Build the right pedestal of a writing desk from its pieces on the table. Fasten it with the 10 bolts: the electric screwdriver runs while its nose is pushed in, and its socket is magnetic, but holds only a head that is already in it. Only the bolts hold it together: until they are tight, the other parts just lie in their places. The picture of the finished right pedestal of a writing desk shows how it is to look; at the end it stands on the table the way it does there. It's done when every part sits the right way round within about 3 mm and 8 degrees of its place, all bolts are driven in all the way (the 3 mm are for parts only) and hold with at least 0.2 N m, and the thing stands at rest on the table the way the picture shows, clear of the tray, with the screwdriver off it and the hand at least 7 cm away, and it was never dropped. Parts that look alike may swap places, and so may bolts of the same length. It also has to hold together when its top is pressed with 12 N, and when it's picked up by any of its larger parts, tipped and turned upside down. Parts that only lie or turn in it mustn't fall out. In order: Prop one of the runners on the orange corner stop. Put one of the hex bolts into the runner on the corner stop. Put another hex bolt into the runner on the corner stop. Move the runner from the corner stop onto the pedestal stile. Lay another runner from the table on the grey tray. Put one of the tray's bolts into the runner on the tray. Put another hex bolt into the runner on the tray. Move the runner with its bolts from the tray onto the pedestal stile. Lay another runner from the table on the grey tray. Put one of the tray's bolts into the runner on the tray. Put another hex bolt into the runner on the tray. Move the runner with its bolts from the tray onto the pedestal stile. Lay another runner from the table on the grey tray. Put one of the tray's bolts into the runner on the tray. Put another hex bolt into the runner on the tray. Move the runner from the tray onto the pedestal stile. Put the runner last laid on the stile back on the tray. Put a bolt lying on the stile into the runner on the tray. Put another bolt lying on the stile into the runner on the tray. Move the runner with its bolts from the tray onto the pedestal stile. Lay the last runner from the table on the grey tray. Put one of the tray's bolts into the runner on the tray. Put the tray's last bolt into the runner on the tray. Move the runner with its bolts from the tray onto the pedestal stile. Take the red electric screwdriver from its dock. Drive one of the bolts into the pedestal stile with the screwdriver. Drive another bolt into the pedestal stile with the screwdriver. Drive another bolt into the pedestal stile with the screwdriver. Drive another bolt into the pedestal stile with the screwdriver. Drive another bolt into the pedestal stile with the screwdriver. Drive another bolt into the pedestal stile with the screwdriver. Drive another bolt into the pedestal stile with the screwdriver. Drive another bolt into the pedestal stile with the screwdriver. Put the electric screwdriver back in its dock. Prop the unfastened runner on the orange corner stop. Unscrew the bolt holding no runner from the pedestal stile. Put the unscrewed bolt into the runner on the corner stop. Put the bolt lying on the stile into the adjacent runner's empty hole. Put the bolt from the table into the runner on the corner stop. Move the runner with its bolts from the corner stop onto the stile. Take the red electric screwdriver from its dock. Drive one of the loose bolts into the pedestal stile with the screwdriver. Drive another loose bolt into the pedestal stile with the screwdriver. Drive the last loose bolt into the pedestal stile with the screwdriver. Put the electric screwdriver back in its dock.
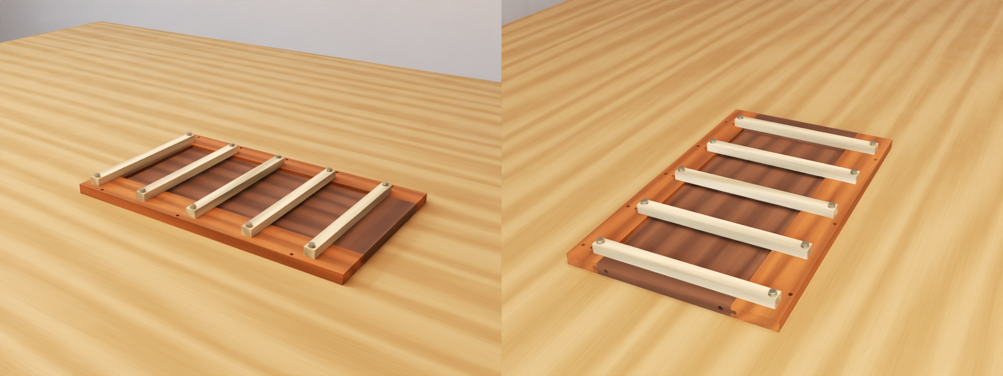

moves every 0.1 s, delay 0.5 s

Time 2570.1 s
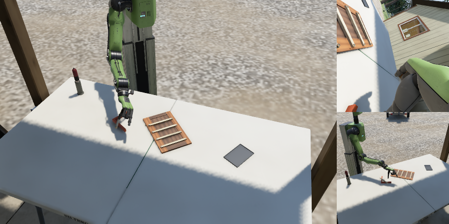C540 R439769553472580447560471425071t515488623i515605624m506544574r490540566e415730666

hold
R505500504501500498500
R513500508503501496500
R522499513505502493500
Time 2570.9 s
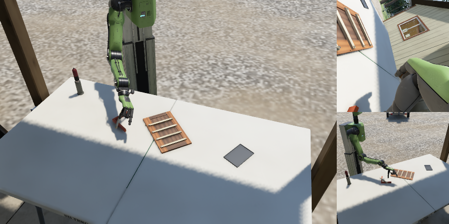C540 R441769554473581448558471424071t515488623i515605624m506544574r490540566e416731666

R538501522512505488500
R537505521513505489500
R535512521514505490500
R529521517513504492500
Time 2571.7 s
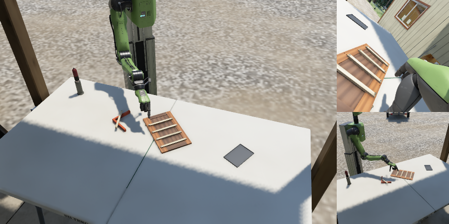C540 R472772574500598478538480410071t515488623i515605624m506544574r490540566e431734672

hold
hold
hold
hold
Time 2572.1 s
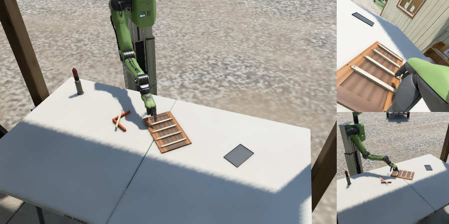C540 R478783578503599490534490407071t515488623i515605624m506544574r490540566e436732671

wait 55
R500501501500499501500
R500503501500498502500
R500505501
R500505500499499501500
R500505501
R500505501
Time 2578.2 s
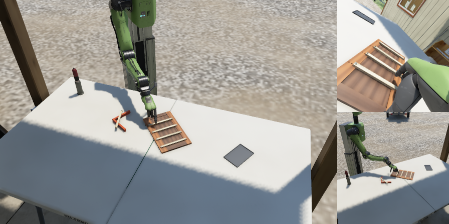C540 R478784578503599490534490407071t515488623i515605624m506544574r490540566e436732671

R500505501500500500500
R500506500
R500506500
R500505500
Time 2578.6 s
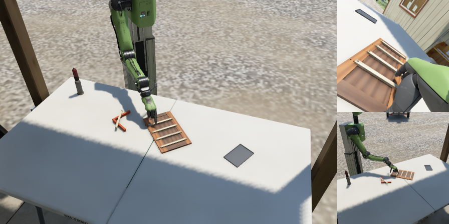C540 R478786578501599490537490408071t515488623i515605624m506544574r490540566e436732671

R500504501
R500503501
R499503500
R499503500
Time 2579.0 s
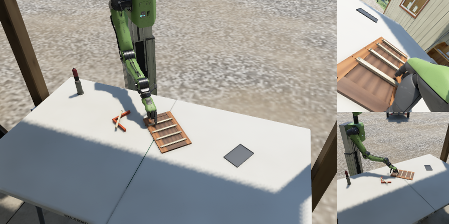C540 R478789578501599490537490408071t515488623i515605624m506544574r490540566e436732671

hold
hold
hold
hold
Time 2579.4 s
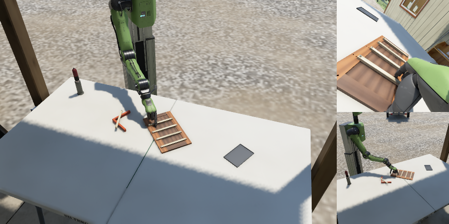C540 R478791578501599490537490408071t515488623i515605624m506544574r490540566e436732671

Rt500502501i500499501
Rt500510501i500491501
Ri500490501
hold
Rt500502501i500496501
Rt500502501i500497501
hold
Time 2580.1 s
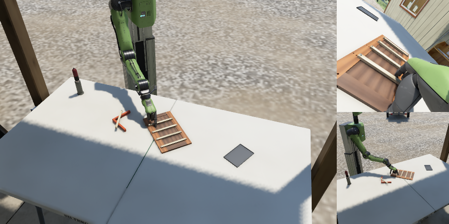C540 R477791578501599490537490408071t515488623i515605624m506544574r490540566e436732671

hold
Rt499502500i499496501
hold
Rt499503500
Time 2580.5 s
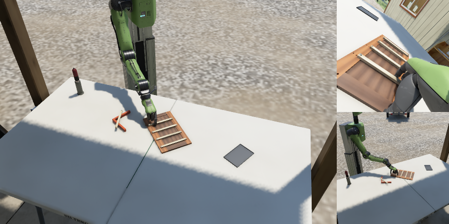C540 R477791578501599490537490408058t515497625i515597625m506544574r490540566e436732671

Ri500495501
R500500500i500495500
Rt500503500
Ri500495500
Ri500494501
hold
Rt500504500
hold
Ri501494501
hold
hold
Rt500504501i500493501
Rt500505501
hold
Ri500493501
hold
Ri500492501
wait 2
Rt500506501
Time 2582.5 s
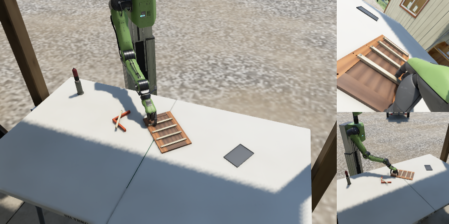C540 R477791578501599490537490408057t515498624i515596625m506544574r490540566e436732671

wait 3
Rt501507501
Ri501491501
Rt500506501i500492501
Rt500507501m500500499
Rt500511501i500489501m500500497r500500498
Rt500514501i500486501r500500497
Rm500500497
Rm500500497r500500497
Rm500500497r500500497
Rm500500497
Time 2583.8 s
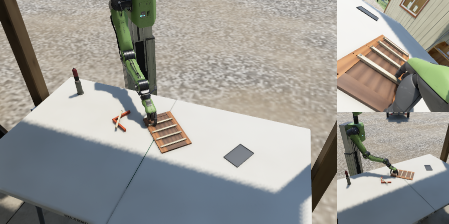C540 R477791578501599490537490408057t515498624i515595625m506544573r490540565e436732671

Rm500500497r500501497
Rm500500497
Rm500500497r500501497
Rm500500497
Rm500501498r500501498
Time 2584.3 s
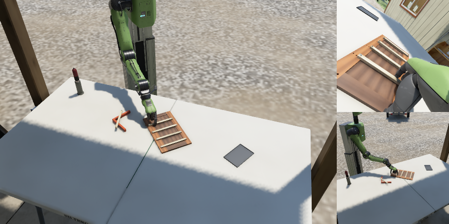C540 R478791578501599490537490408056t515498624i515595625m506544569r490540561e436732671

Rm500501498
Rr500501499
hold
hold
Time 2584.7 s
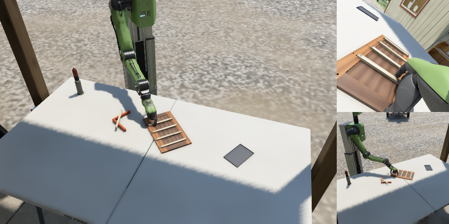C540 R478791578501599490537490408056t515498624i515595625m506544565r490542558e436732671

hold
Ri501486501
hold
hold
hold
Rt500513501
Ri500487501
hold
hold
hold
hold
hold
hold
hold
hold
Rt501514501i501485502
Rt501520501i501479501
Rt501521501
Ri501479501
Ri501479501
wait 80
Rt502521501
hold
hold
hold
hold
hold
hold
hold
hold
hold
hold
hold
hold
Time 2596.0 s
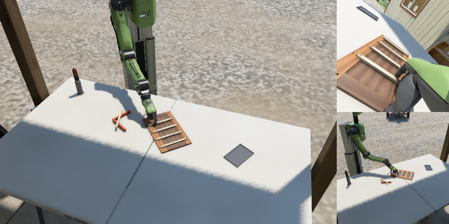C540 R477791578501599490537490408056t515499625i515595625m506545563r490543556e436732670

Rt501521501
hold
hold
hold
hold
hold
hold
hold
hold
hold
hold
hold
hold
hold
hold
Ri501478501
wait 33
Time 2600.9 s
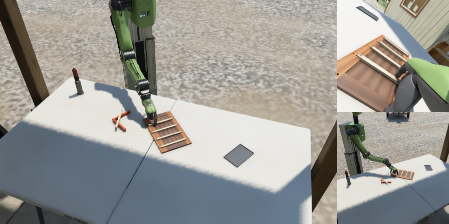C540 R477791578501599490537490408056t515499625i515595625m506545563r490543556e436732670

hold
hold
hold
hold
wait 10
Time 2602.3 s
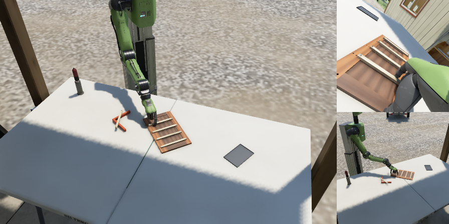C540 R477791578501599490537490408056t515499625i515595625m506545563r490543556e436732670

hold
hold
hold
hold
hold
hold
hold
hold
hold
hold
hold
hold
hold
hold
hold
Rt500521500
Rt501530499i502469499
Rt501531499i502468499
Rt501531499i502467499
hold
hold
hold
hold
hold
hold
hold
hold
Rt502531499
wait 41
Rt502531499
hold
hold
hold
hold
hold
hold
hold
hold
hold
hold
hold
hold
hold
hold
hold
hold
Rt503531499
hold
hold
hold
hold
hold
hold
hold
hold
hold
hold
hold
hold
Rt502529499i501470499
Rt503541496i503458496
Rt503543495i503456495
Rt503543495
Rt502542494i503460493
hold
Rt502538493
Rt501535494i502466494
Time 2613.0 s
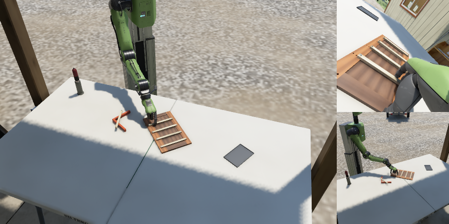C540 R478791578501600490537490408050t516502625i516589626m506545563r490543556e436732670

Rt501532495i501469495
Rt501530496i501471496
Rt501528497i501473497
Rt501526497i501475497
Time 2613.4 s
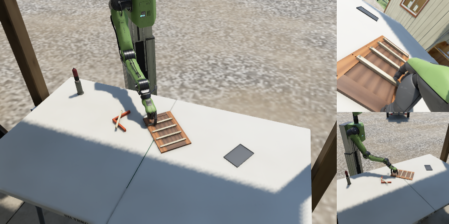C540 R478790578501600491537491407045t516506625i517587626m506545563r490543556e437732670

Rt501525497i501476497
Rt501524498
Rt501523498i501478498
Rt501521499i501480499
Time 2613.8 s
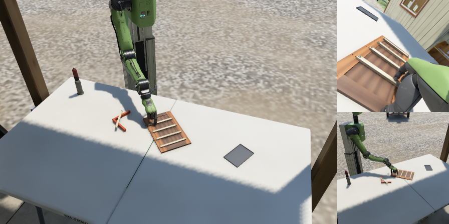C540 R478790578501600491537491407045t516506625i516587626m506545563r490543556e437732670

Rt501519499i501481499
Rt501518499i501482499
Ri500483499
Rt500517499
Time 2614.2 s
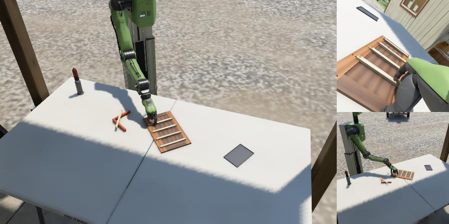C540 R478790578501600491537491407045t516506625i516587626m506545563r490543556e437732670

Ri500484499
Rt501516499
Rt501516500
Ri501485500
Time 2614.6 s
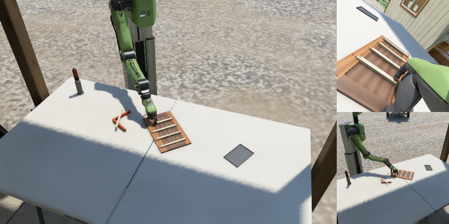C540 R478790578501600491537491407046t516506625i516587626m506545563r490543556e437732670

Rt501515500
hold
Ri501484499
Rt501517499i501482499
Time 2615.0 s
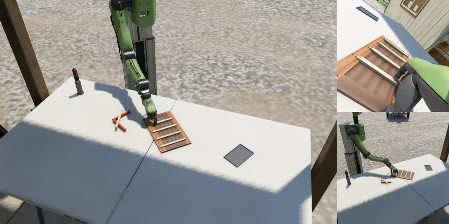C540 R478791578501600491537491407046t516506625i515587626m506545563r490543556e437732670

Rt500517499
Ri500483499
Rt500516499i500484499
hold
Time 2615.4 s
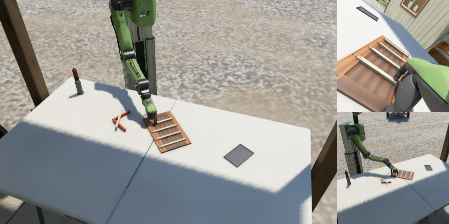C540 R478790578501600491537491407046t516506625i516588626m506545563r490543556e437732670

hold
Ri501485500
Rt501515500
hold
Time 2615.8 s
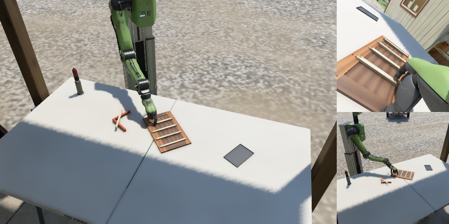C540 R478790578501600491537491407046t516506625i515587626m506545563r490543556e437732670

Rt500515500
hold
Rt500516499i500484499
hold
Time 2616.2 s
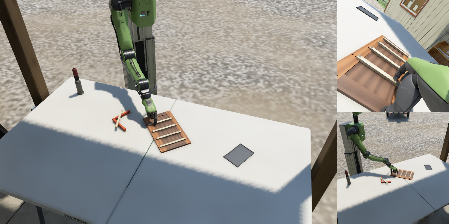C540 R478791578501600491537491407046t515506625i516588626m506545563r490543556e437732670

Ri501484499
Rt500516500
hold
Rt500515500
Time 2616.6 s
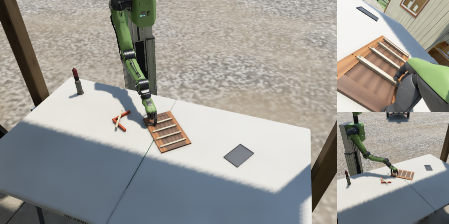C540 R478790578501600490537491407046t516506625i516588626m506545563r490543556e437732670

Ri500485500
hold
hold
hold
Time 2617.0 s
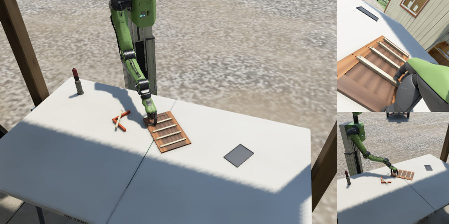C540 R478790578501600490537491407046t516506625i516587626m506545563r490543556e437732670

Ri501484499
Rt500516499
hold
hold
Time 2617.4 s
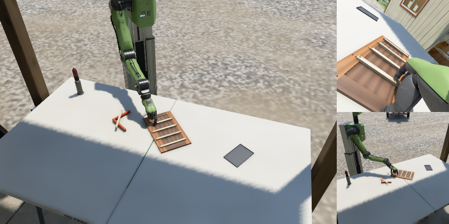C540 R478790578501600490537491407046t516506625i515588626m506545563r490543556e437732670

Rt500516500
Rt500515500i501485500
hold
hold
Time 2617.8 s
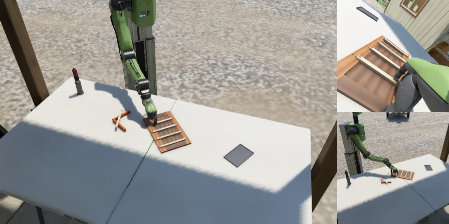C540 R478790578501600490537491407046t516506625i515587626m506545563r490543556e437732670

hold
hold
hold
hold
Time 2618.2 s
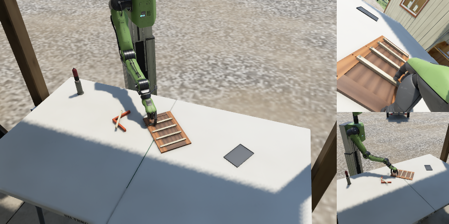C540 R478790578501600490537491407046t516506625i516588626m506545563r490543556e437732670

hold
hold
hold
hold
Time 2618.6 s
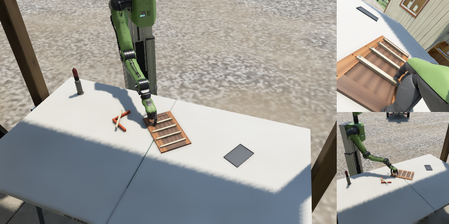C540 R478790578501600490537491407046t516506625i516588626m506545563r490543556e437732670

hold
hold
hold
hold
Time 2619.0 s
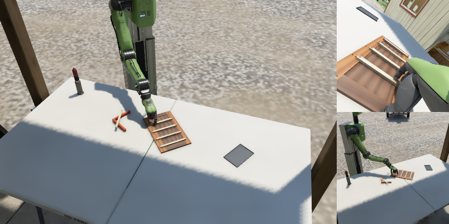C540 R478790578501600490537491407046t516506625i516588626m506545563r490543556e437732670

hold
hold
hold
hold
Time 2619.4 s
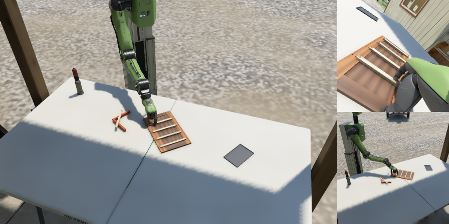C540 R478790578501600490537491407046t516506625i516588626m506545563r490543556e437732670

hold
hold
hold
hold
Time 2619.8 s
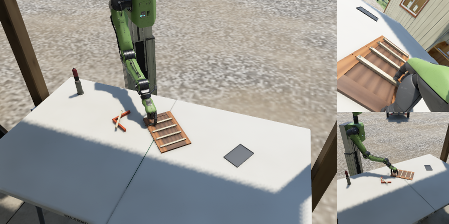C540 R478790578501600490537491407046t516506625i516588626m506545563r490543556e437732670

hold
hold
hold
hold
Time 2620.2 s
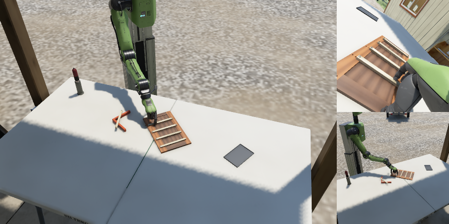C540 R478790578501600490537491407046t516506625i516588626m506545563r490543556e437732670

hold
hold
hold
hold
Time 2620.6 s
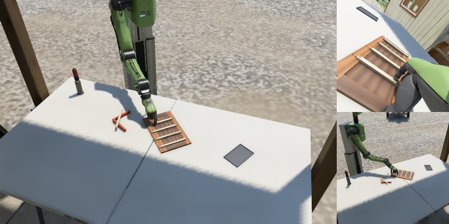C540 R478790578501600490537491407046t516506625i516588626m506545563r490543556e437732670

hold
Rt500511500i500489500
R499503501t500504500i500496500
R499502501t500499500i500501500
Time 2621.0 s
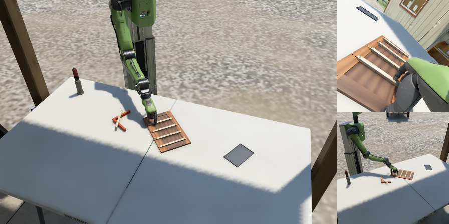C540 R478790578501600490537491407046t516506625i516588626m506545563r490543556e437732670

Rt500498500i500502500
R499501501t500499500i500499500
Rt500498500i500500501
R499501501t500495500i500502500m500500501
